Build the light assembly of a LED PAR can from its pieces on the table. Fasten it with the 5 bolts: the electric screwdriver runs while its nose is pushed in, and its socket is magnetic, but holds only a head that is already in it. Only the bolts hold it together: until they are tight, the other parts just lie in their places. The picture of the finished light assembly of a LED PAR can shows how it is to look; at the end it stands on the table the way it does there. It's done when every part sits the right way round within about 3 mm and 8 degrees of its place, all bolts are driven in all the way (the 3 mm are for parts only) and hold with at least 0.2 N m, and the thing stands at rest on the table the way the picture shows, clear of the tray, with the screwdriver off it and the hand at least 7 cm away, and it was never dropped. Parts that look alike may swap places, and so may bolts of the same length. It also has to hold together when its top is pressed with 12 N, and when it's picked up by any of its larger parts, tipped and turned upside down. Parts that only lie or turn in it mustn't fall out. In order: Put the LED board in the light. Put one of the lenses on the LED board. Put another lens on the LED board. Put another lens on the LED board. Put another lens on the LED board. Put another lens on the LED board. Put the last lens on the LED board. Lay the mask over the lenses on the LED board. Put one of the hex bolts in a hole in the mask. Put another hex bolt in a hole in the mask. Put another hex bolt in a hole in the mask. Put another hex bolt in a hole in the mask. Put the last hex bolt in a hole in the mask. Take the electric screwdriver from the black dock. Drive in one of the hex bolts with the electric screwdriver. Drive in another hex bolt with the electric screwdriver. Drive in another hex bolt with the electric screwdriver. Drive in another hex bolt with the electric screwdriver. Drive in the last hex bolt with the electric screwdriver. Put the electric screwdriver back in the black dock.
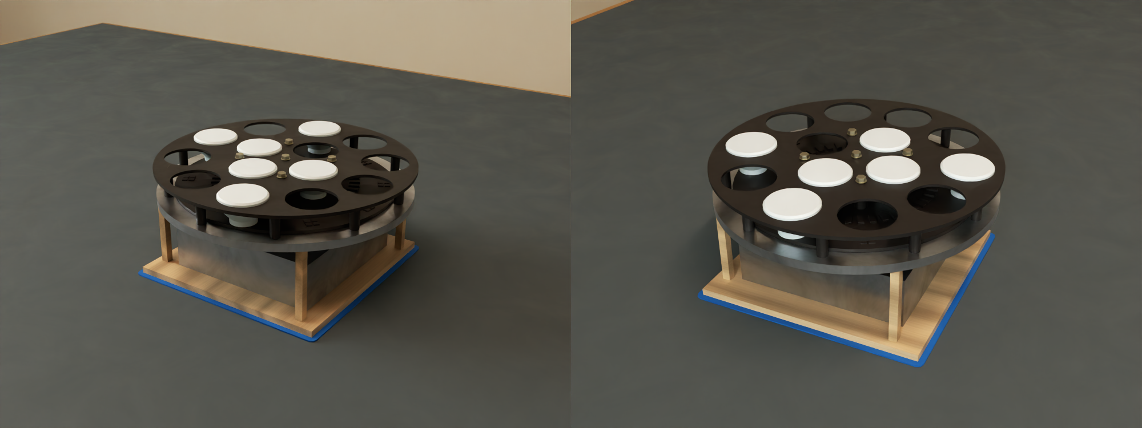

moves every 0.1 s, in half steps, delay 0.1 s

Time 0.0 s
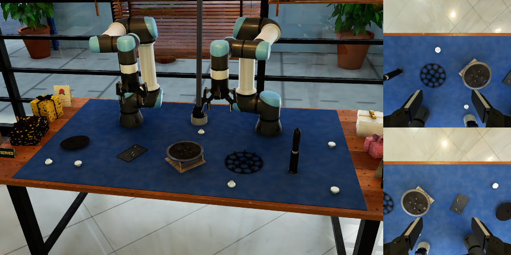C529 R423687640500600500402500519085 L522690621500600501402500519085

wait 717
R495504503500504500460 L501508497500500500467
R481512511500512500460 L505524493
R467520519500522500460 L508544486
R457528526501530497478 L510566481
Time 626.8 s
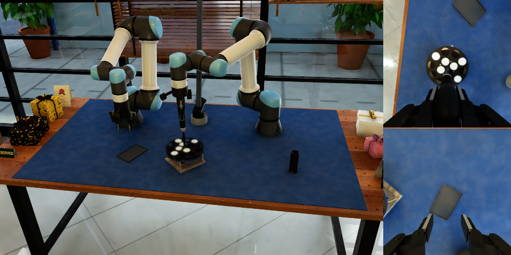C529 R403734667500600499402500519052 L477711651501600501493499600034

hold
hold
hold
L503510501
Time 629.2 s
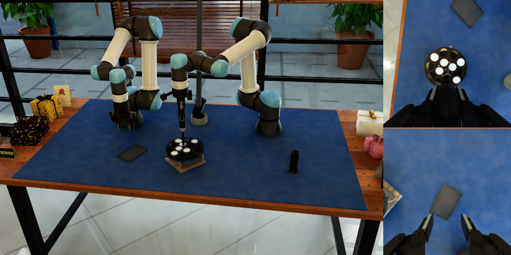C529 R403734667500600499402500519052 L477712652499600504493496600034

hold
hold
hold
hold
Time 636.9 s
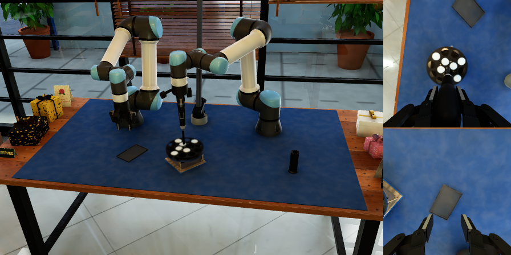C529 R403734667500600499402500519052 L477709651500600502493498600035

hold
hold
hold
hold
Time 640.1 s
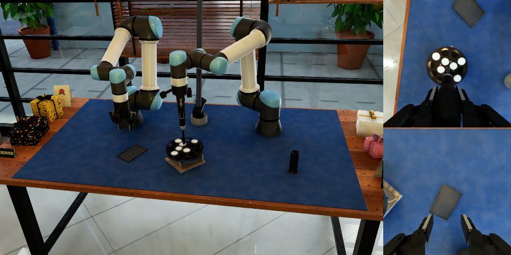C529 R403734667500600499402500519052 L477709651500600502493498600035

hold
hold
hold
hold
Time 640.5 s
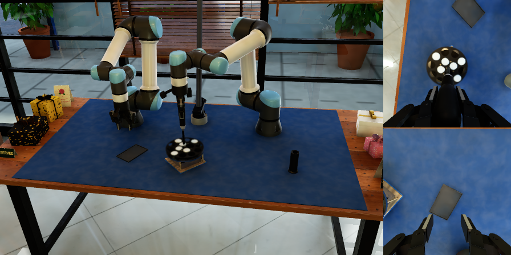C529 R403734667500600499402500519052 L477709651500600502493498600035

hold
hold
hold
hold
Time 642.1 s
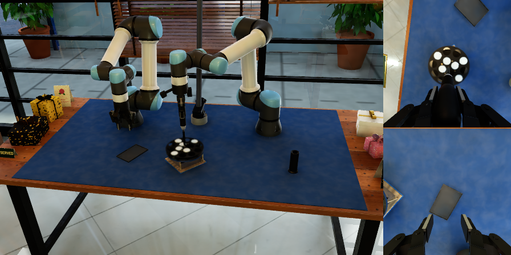C529 R403734666500600499402500519052 L478709652501600496493504600035

hold
hold
hold
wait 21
L500498500500500500490
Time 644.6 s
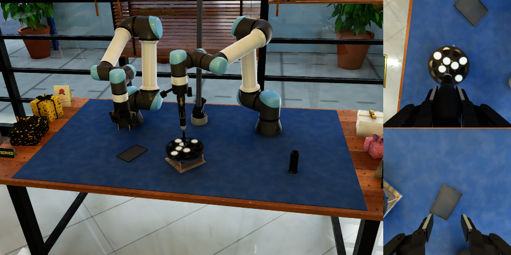C529 R403734667500600499402500519052 L478709652501600496493504600034

L500498500500500500490
L500498500500500500490
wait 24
L498500501
L498504501
L498508501
L500510500
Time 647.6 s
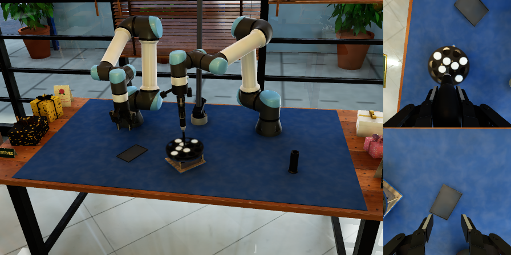C529 R403734667500600499402500519052 L478710652501600497493504600034

L500510500
L501510502
hold
L501508502
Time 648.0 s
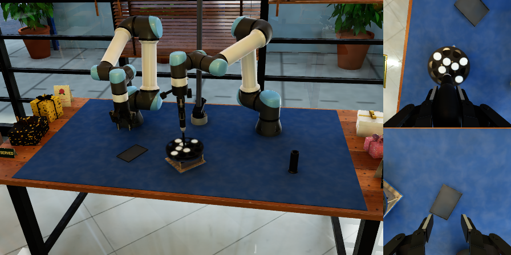C529 R403734667500600499402500519052 L477711653500600496493504600034

hold
L503510498
hold
hold
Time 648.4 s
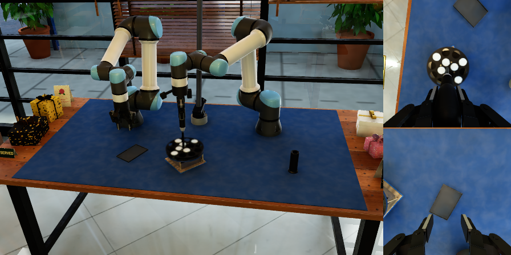C529 R403734667500600499402500519052 L477711653500600497493503600034

hold
L503508498
L503506501
L503508501
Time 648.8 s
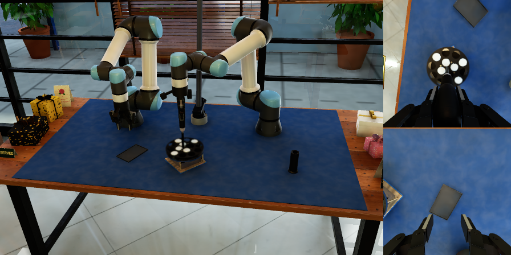C529 R403734667500600499402500519052 L477712653500600497493503600034

L503508498
L503508498
hold
hold
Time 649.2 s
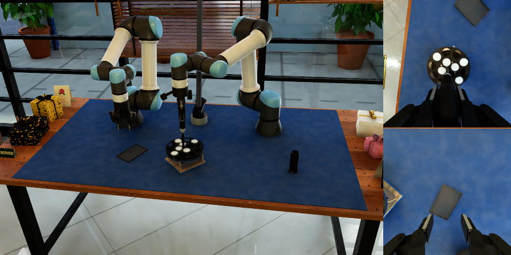C529 R403734667500600499402500519052 L478713652500600496493504600034

hold
hold
hold
hold
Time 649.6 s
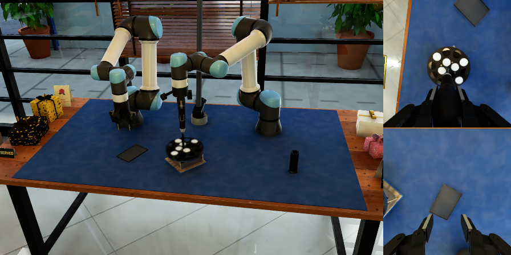C529 R403734667500600499402500519052 L478713652500600496493504600034

hold
L502506499
L502508499
hold
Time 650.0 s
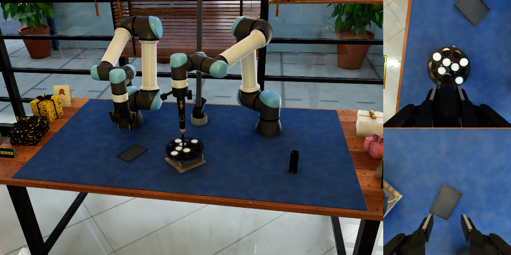C529 R403734667500600499402500519052 L478713652500600496493504600034

L501506502
L501508502
hold
L501508502
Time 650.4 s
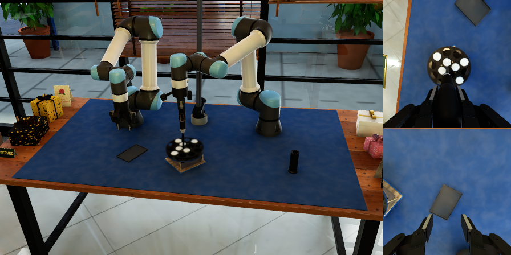C529 R403734667500600499402500519052 L478713652501600496493504600034

hold
hold
L503508501
hold
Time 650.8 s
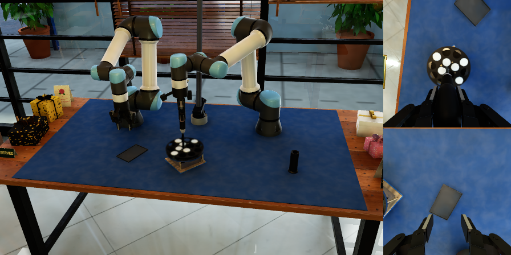C529 R403734667500600499402500519052 L478714652500600496493504600034

L500508500
L500510500
hold
hold
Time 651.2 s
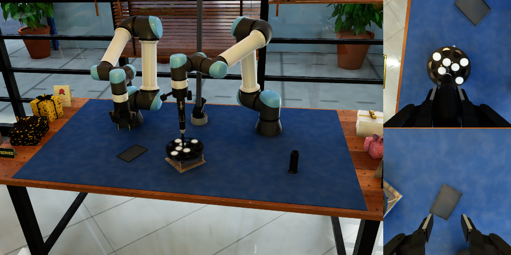C529 R403734667500600499402500519052 L477714652501600497493503600034

L501508502
hold
hold
hold
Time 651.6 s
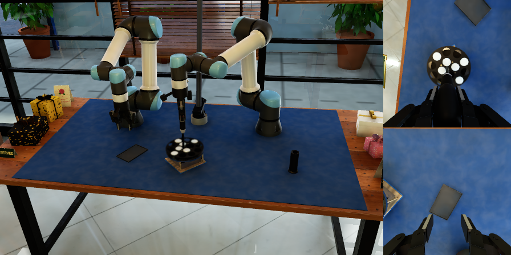C529 R403734667500600499402500519052 L478714652501600496493504600034

hold
L501510502
hold
hold
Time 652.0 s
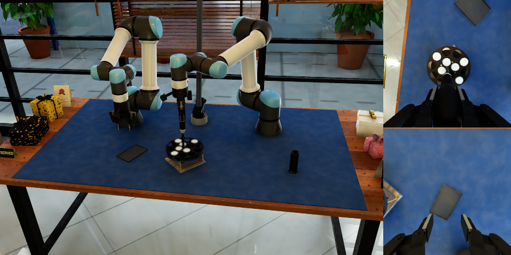C529 R403734667500600499402500519052 L478714652501600496493504600034

L500508500
hold
hold
L501510502
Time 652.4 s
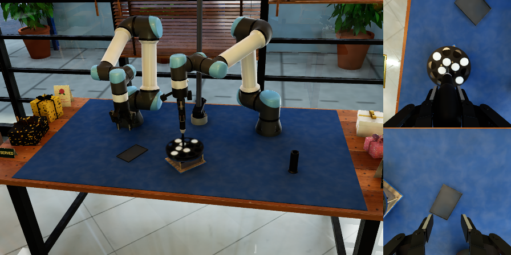C529 R403734667500600499402500519052 L478714652501600496493504600034

hold
hold
hold
hold
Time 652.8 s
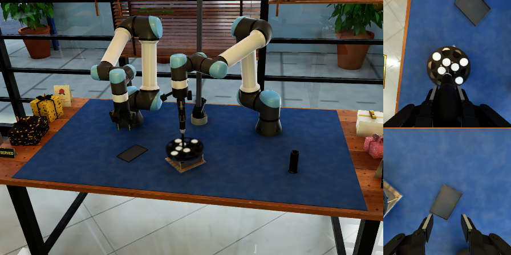C529 R403734667500600499402500519052 L478714653501600496493504600034

hold
hold
hold
hold
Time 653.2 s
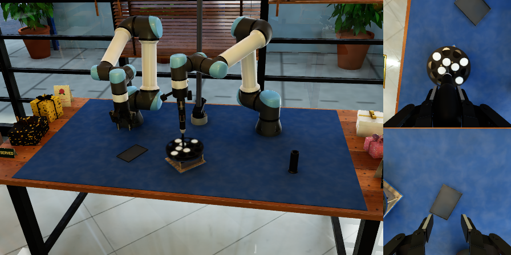C529 R403734667500600499402500519052 L478714652501600496493504600034

hold
hold
L500508500
hold
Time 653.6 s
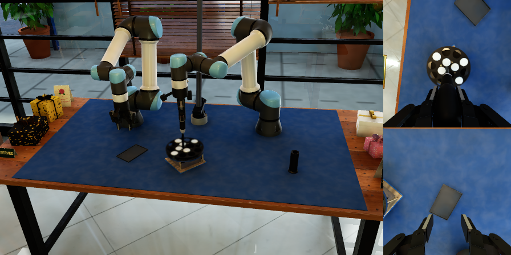C529 R403734667500600499402500519052 L478714652501600496493504600034

hold
hold
hold
hold
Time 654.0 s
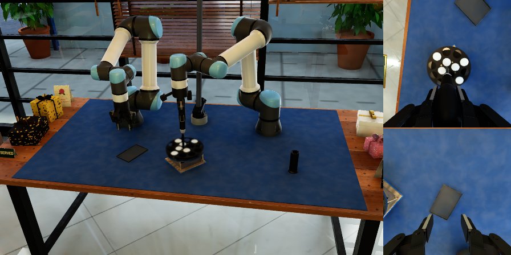C529 R403734667500600499402500519052 L477714652501600496493504600034

L502510499
hold
L501510502
hold
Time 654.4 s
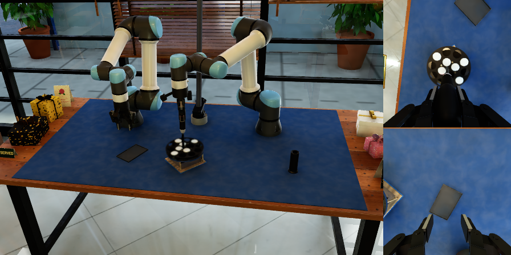C529 R403734667500600499402500519052 L478714652501600496493504600034

hold
hold
hold
hold
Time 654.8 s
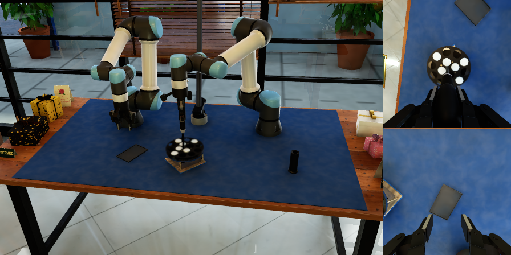C529 R403734667500600499402500519052 L478714652501600496493504600034

L500500500
L500488500
L503480501
L501476502
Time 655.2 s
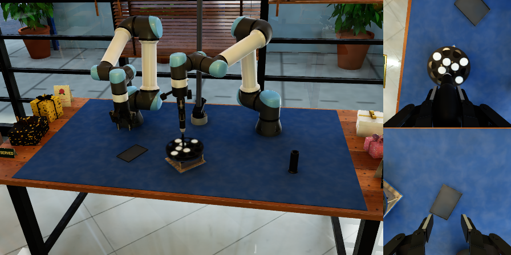C529 R403734666500600499402500519052 L478712652501600496493504600034

L500478500
hold
L500496500
hold
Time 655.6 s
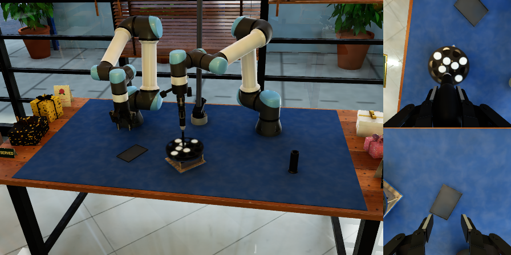C529 R403734667500600500402500519052 L478709652501600497493504600034

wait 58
L503498498505500497500
L503498498507500496500
hold
hold
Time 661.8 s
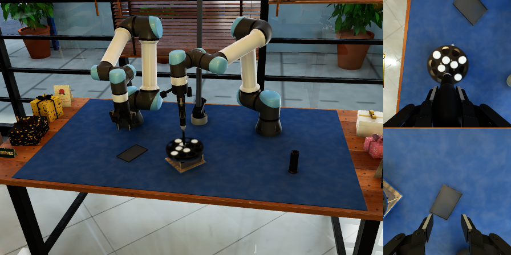C529 R403734667500600499402500519052 L478709652503600499493501600034

hold
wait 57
L501504502
L501508502
L501510502
